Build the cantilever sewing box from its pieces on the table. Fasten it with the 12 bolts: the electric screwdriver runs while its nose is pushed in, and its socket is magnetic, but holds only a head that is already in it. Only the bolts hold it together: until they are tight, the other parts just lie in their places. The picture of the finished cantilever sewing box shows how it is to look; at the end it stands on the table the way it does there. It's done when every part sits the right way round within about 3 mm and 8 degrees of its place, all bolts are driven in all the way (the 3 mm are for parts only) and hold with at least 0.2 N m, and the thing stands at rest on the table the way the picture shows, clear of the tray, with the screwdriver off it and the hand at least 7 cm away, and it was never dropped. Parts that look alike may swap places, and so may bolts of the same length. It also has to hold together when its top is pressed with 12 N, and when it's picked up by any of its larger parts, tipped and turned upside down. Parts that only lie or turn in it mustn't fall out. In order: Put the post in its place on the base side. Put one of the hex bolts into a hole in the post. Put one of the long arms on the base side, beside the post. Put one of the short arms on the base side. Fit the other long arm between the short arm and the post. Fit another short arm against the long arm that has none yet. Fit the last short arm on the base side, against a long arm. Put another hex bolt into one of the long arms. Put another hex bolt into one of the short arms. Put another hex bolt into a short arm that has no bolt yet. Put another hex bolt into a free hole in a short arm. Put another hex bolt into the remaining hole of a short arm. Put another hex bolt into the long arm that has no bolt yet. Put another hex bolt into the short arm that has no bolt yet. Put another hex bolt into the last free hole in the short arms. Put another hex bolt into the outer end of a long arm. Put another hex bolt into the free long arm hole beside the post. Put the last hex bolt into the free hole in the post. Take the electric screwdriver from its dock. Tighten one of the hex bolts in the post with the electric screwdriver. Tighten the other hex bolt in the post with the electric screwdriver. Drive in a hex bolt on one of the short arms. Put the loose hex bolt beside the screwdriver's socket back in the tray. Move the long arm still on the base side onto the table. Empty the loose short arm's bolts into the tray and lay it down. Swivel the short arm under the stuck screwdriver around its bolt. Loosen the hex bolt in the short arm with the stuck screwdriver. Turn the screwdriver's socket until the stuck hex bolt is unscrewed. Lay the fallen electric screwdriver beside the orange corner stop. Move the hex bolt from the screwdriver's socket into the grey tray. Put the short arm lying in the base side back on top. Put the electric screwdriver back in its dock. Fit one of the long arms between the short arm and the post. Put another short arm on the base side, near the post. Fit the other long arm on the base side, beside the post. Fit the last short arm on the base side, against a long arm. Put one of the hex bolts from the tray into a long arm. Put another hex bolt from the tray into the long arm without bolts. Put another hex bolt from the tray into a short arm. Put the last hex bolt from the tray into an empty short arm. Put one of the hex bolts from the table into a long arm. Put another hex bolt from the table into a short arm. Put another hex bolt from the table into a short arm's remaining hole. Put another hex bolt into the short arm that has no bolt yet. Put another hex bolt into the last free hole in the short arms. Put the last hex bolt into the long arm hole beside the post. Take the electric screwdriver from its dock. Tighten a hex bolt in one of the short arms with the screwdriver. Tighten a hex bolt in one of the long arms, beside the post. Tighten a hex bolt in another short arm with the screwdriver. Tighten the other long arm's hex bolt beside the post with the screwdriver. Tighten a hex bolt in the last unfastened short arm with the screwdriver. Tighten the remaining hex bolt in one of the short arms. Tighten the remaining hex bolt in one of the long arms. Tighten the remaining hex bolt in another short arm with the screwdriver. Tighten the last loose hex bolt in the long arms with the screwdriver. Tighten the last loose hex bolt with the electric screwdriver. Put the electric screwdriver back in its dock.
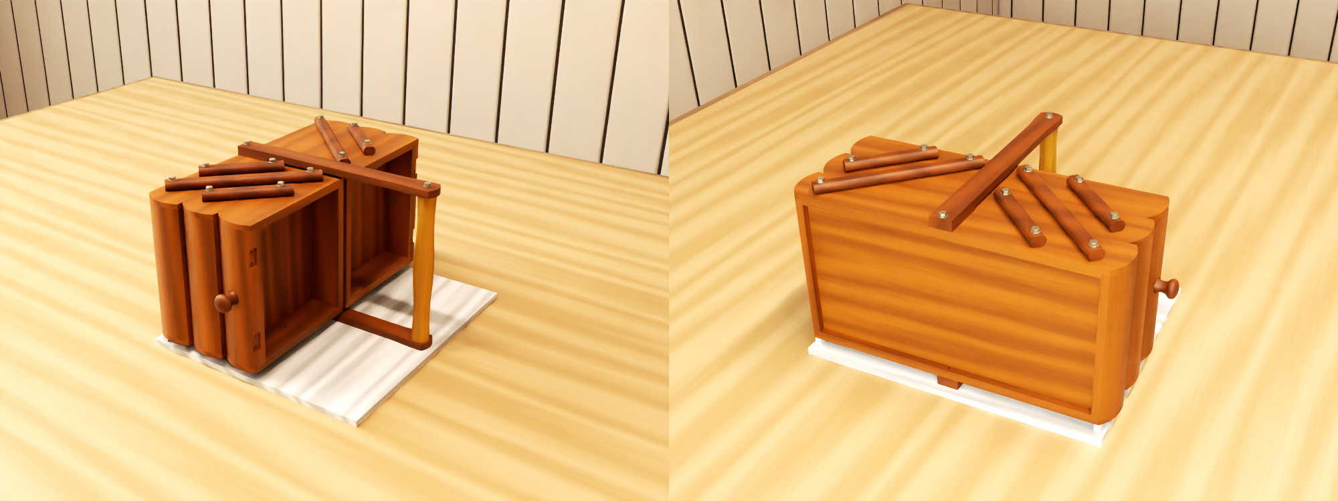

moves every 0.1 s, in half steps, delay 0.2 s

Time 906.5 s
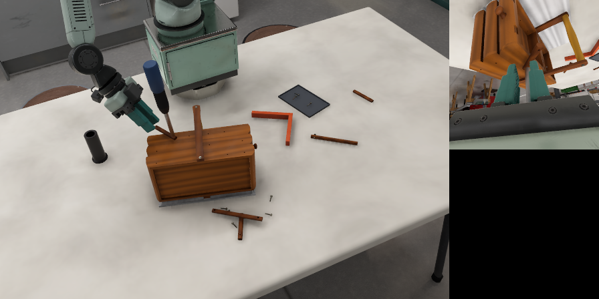C544 R439683463556582486525500597020e408570521

hold
hold
hold
hold
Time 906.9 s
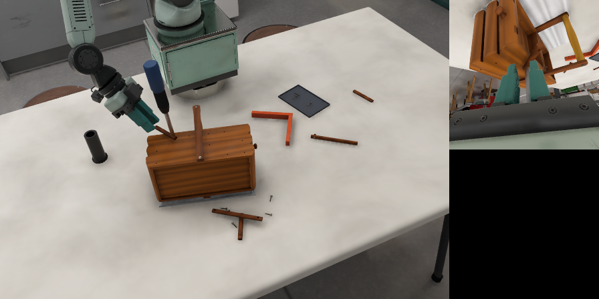C544 R439683463556582486525500597020e408570521

hold
hold
hold
R501500501500506500500
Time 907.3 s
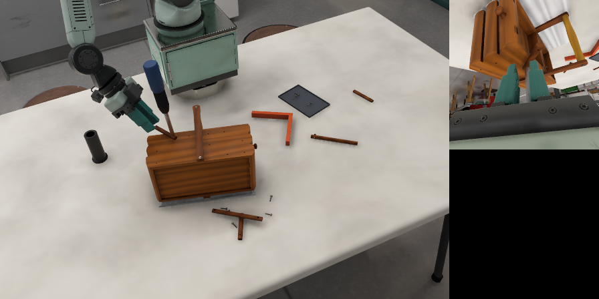C544 R439683463556582486525500597020e408570521

R504502504500516500500
R505504509500526500500
R507504513500532500500
R507502513500534500500
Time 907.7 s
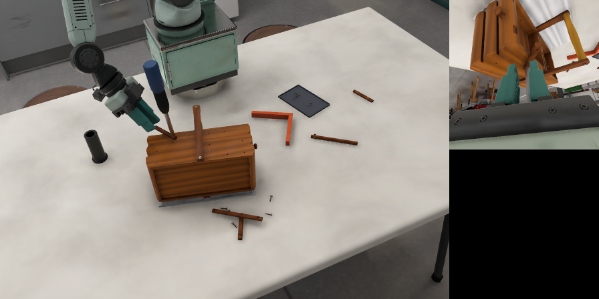C544 R440683464554582481533500594020e407569523

R507502513500536500500
R507504513500534500500
R505504511500528500500
R503502509500520500500
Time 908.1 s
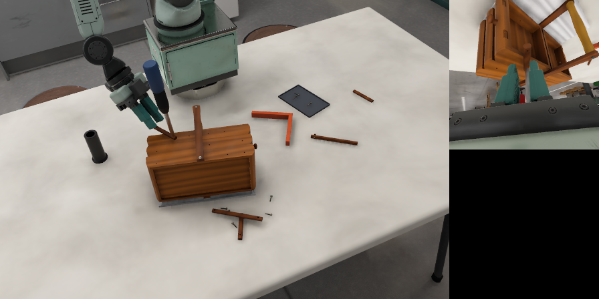C544 R441684467548582468556500583020e403567529

R501500504
R501500501500502500500
hold
hold
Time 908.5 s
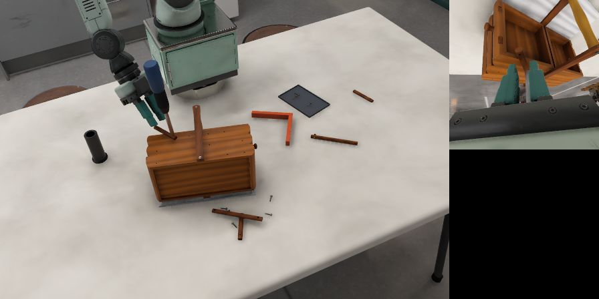C544 R441684468543582462566500575020e400568532

Re484508507
hold
hold
hold
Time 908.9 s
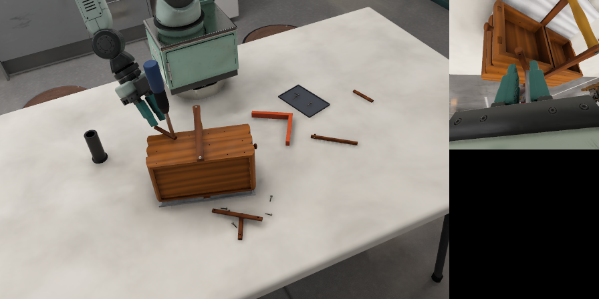C544 R442684469543582462566500575020e398569533

hold
hold
hold
hold
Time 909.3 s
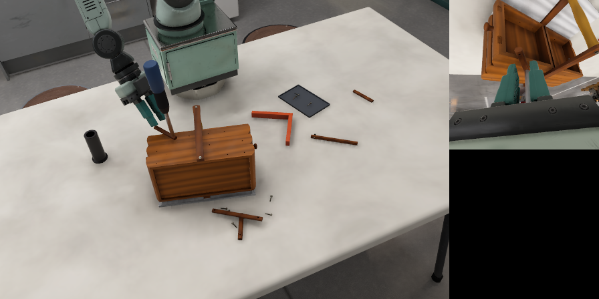C544 R442684468543582462566500575020e398569533

hold
R500502500
R500506500
R499508499500498500500
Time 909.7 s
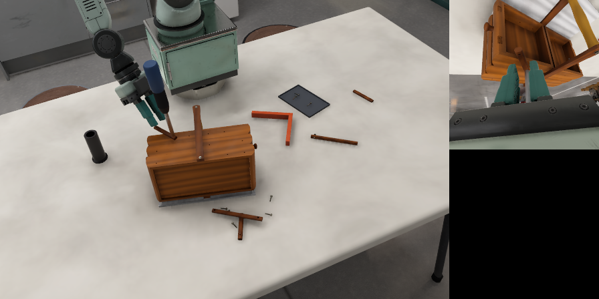C544 R442684468543582462566500575020e398569533

R499508499
R501508499
R501510499500498500500
R500510500
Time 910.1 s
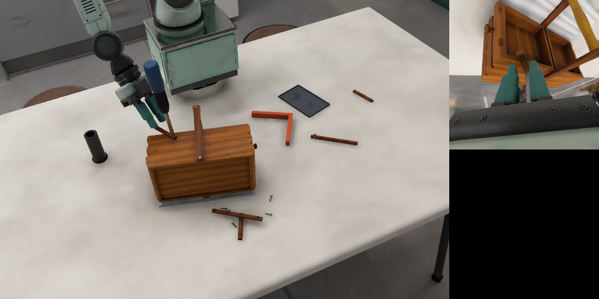C544 R441686468544582463565500576020e396571532

R500508500
R500508500500498500500
R499508499
hold
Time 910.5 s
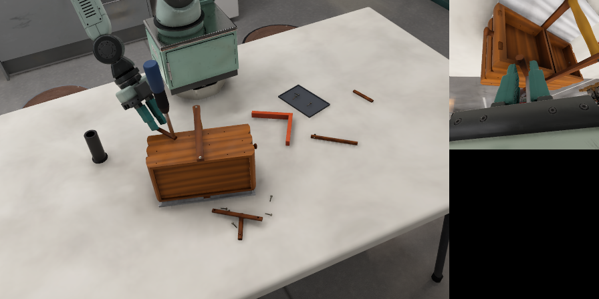C544 R442688468544582463565500576020e395573531

R500502500
hold
hold
Re483510508
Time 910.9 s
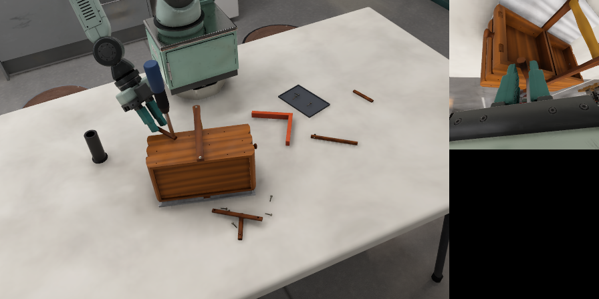C544 R441689468544582463564500577020e395574530

hold
hold
hold
hold
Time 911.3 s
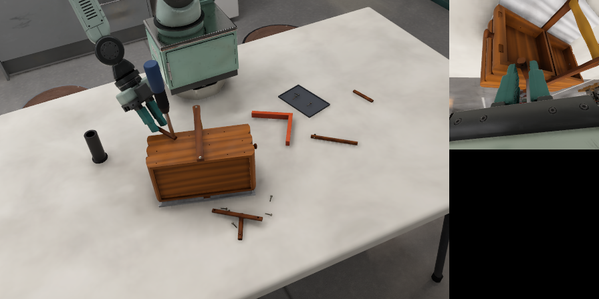C544 R441689468544582463564500577020e392575531

hold
hold
hold
hold
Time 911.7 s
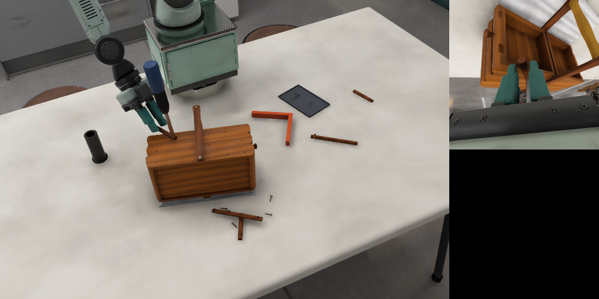C544 R441689468544582463564500577020e392575531

hold
hold
hold
hold
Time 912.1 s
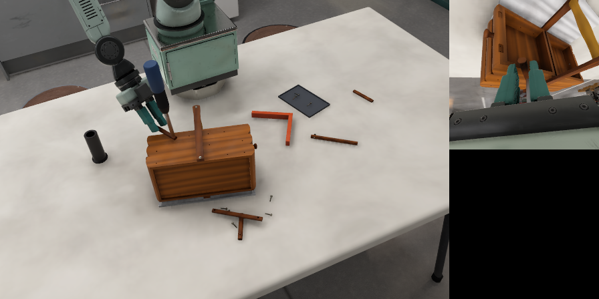C544 R441689468544582463564500577020e392575531

hold
hold
hold
hold
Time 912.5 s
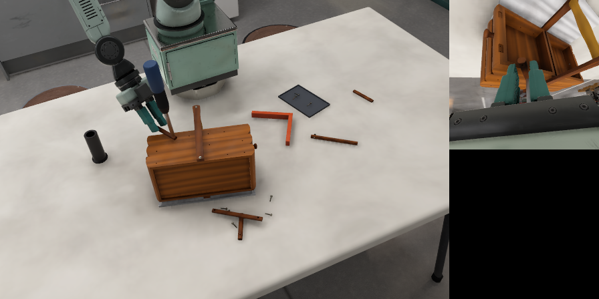C544 R441689468544582463564500577020e392575531

hold
hold
hold
hold
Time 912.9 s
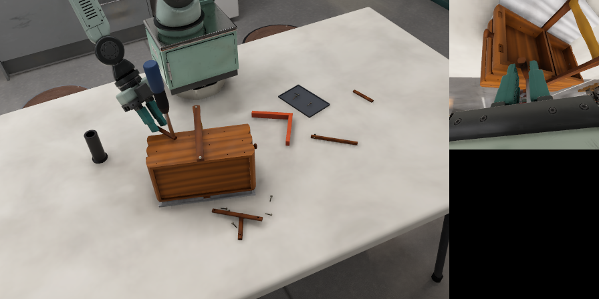C544 R441689468544582463564500577020e392575531

hold
hold
hold
hold
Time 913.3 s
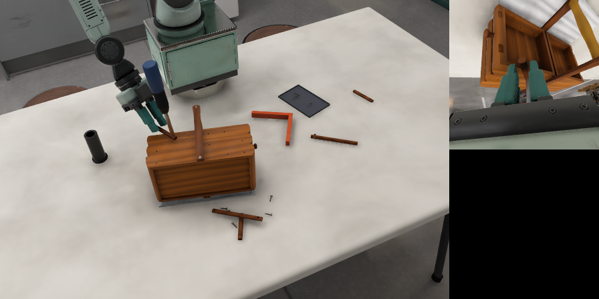C544 R441689468544582463564500577020e392575531

hold
hold
hold
hold
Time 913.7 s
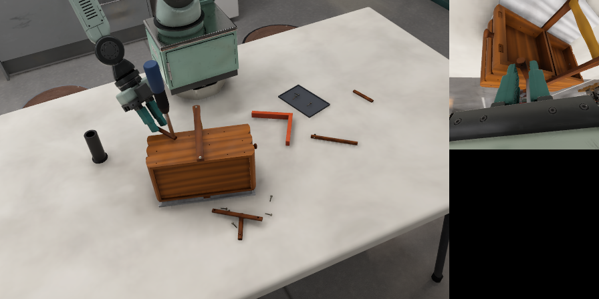C544 R441689468544582463564500577020e392575531

hold
hold
hold
R499500499500496500500
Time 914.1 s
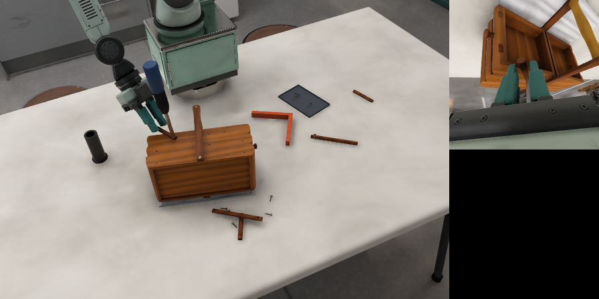C544 R441689468544582463564500577020e392575531

R497500497500492500500
R496500496500488500500
R494500497500488500500
R496500496500488500500
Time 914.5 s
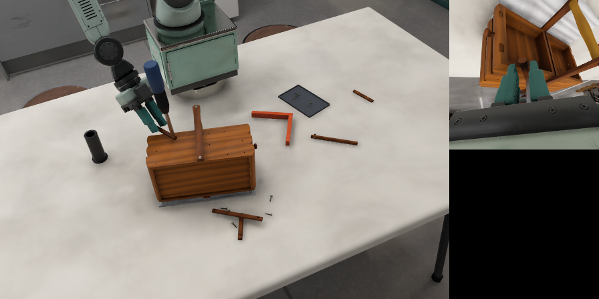C544 R441689468546582465561500579020e394574530

R496500496500486500500
R497500494500486500500
R497500494500488500500
R499500496500490500500
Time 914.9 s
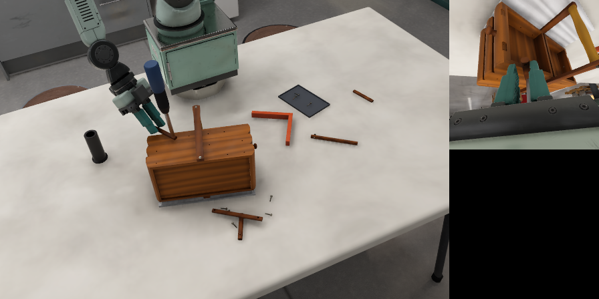C544 R440689467549582470552499585020e395574528

R499500499
hold
hold
hold
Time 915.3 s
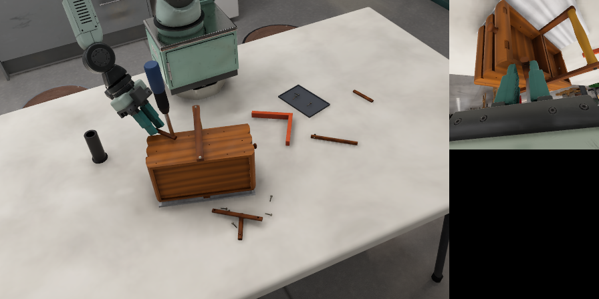C544 R440689466551582473547499588020e396575527

hold
hold
hold
hold
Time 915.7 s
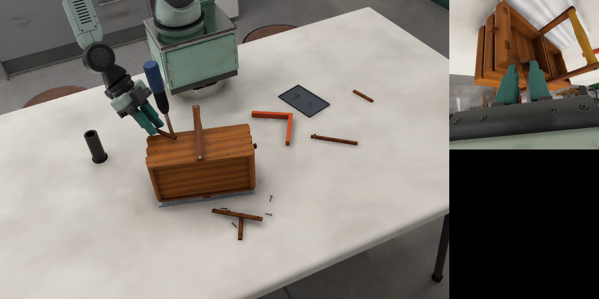C544 R440689466551582473548499588020e396575527

Re474516513
hold
hold
hold
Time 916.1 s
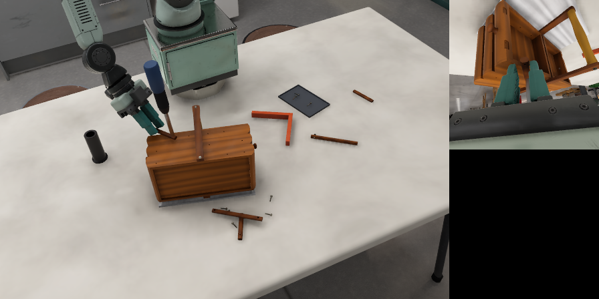C544 R440689466551582473548499588020e392577529

hold
hold
hold
hold
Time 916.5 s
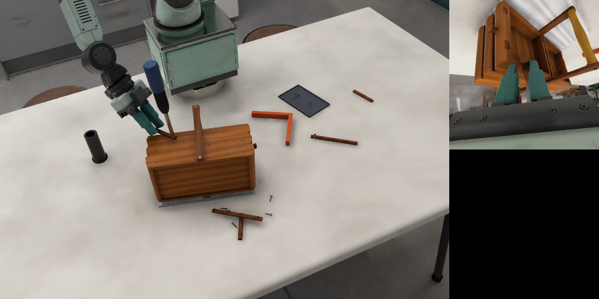C544 R440689466551582473548499588020e392576529

hold
R499500499500496500500
R497500497500490500500
R497500494500488500500
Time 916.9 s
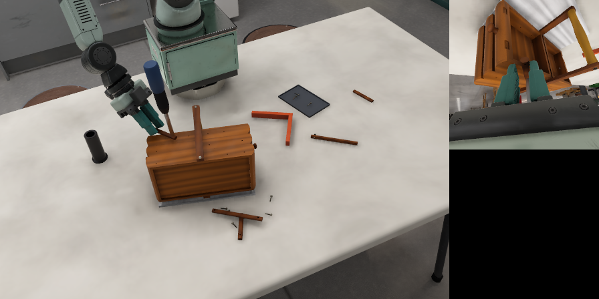C544 R440689466551582473547499588020e393577529

R497500494500488500500
R497500494499488501500
R497500494499486501500
R497500494500486500500
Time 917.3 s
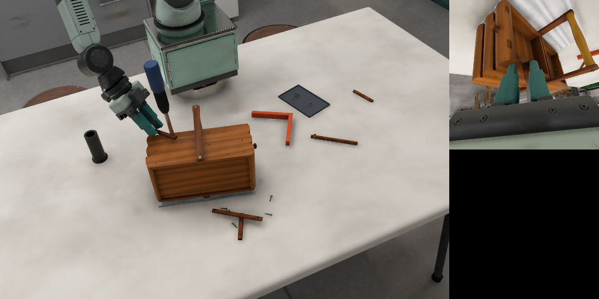C544 R439689465553582478539499592020e393577527

R497500494500488500500
R497500494500488500500
R497500494500488500500
R499502496500490500500
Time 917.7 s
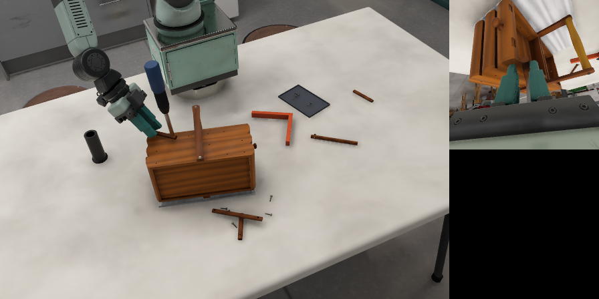C544 R439689464555582483531500595020e393578525

hold
hold
hold
hold
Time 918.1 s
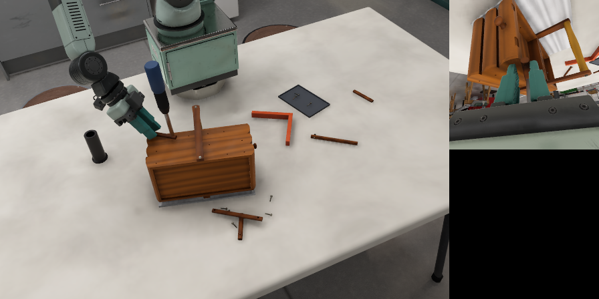C544 R439689463556582487524499597020e393580523

hold
hold
hold
hold
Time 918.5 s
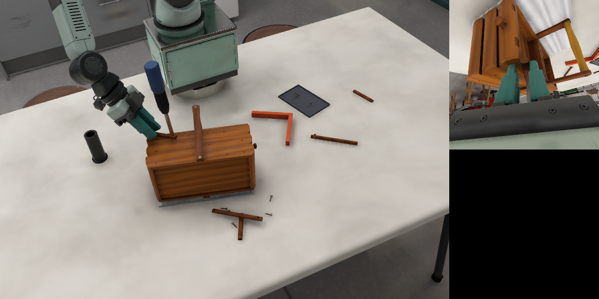C544 R439689463556582486524500597020e393580523

Re480512511
hold
hold
hold
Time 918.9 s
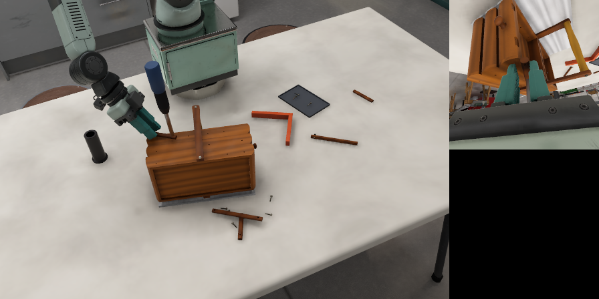C544 R439689463556582486524500597020e391581525

hold
hold
hold
hold
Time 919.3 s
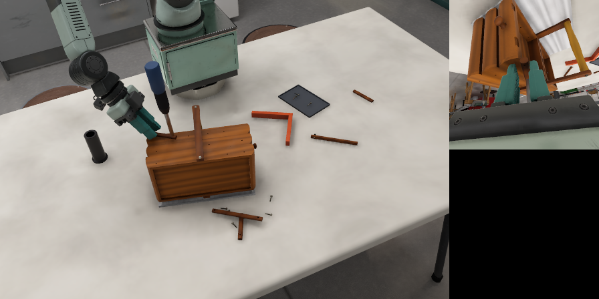C544 R439689463556582486524500597020e391581525

hold
hold
hold
hold
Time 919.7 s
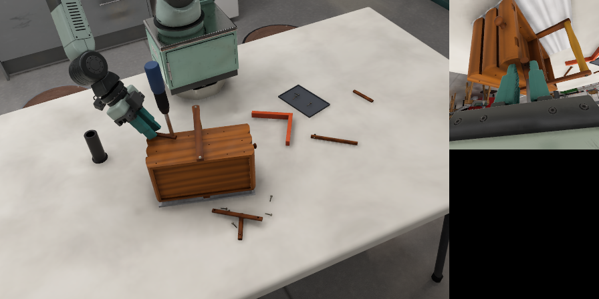C544 R439689463556582486524500597020e391581525

hold
hold
hold
hold
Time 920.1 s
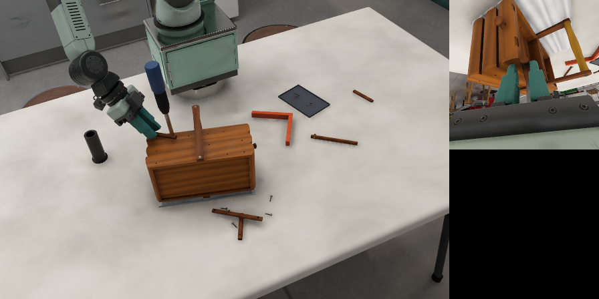C544 R439689463556582486524500597020e391581525

hold
hold
hold
hold
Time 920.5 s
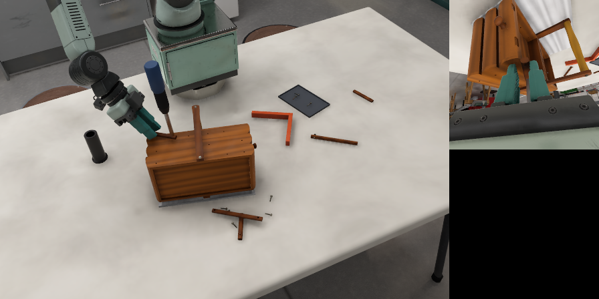C544 R439689463556582486524500597020e391581525

hold
hold
hold
hold
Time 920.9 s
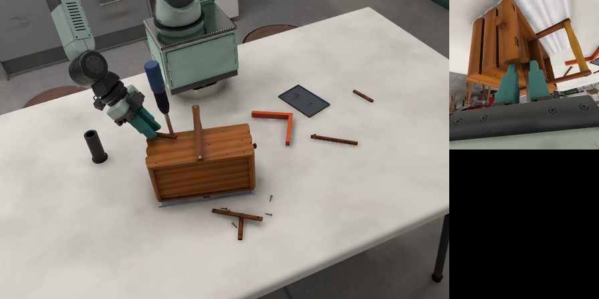C544 R439689463556582486524500597020e391581525

hold
hold
hold
hold
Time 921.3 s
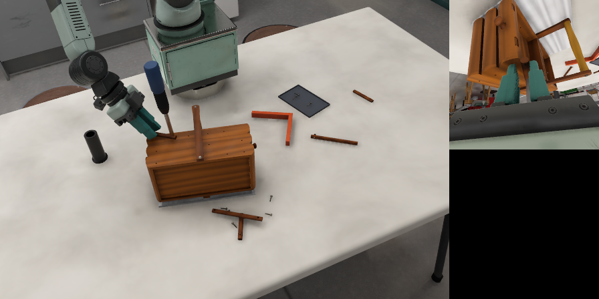C544 R439689463556582486524500597020e391581525

hold
hold
hold
hold
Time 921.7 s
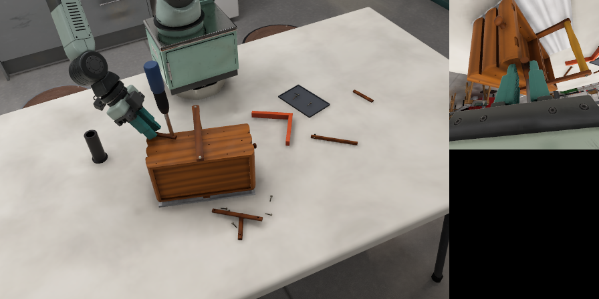C544 R439689463556582486524500597020e391581525

hold
hold
hold
hold
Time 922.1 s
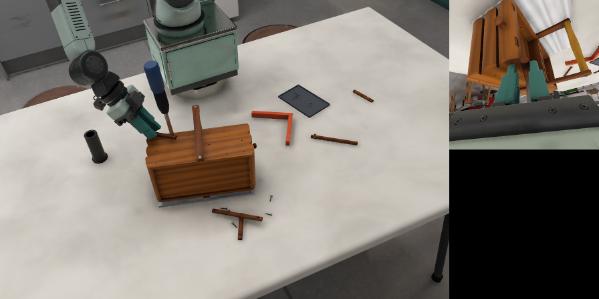C544 R439689463556582486524500597020e391581525

R500500500500498500500
R499500496500492500500
R499500493500484500500
R499500493500482500500
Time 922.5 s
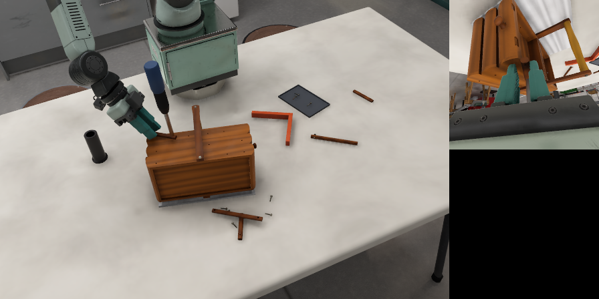C544 R439689463556582487523499597020e391582524

R499500493499482499500
R499500490497482500500
R499500490499482501500
R500500492500482500500
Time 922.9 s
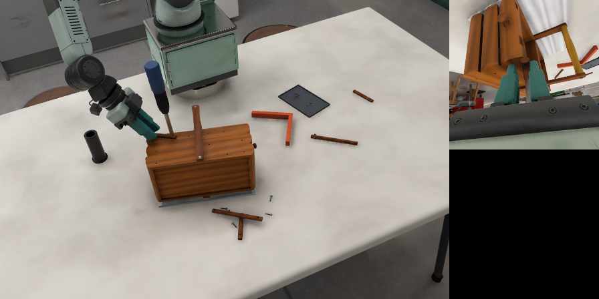C544 R439689462557582494511500599020e391584522

R500500492500482500500
R500500492500482500500
R499500493500484500500
R500500497500490500500
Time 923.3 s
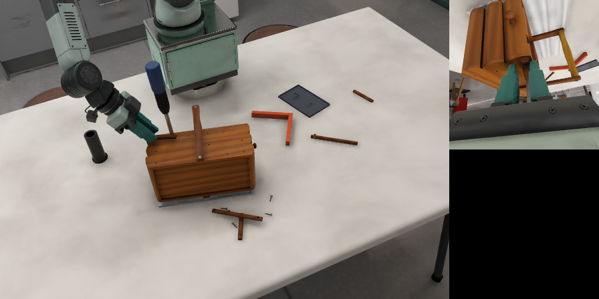C544 R439689460557582503495500600020e392587517

R501500499
hold
R500500500
hold
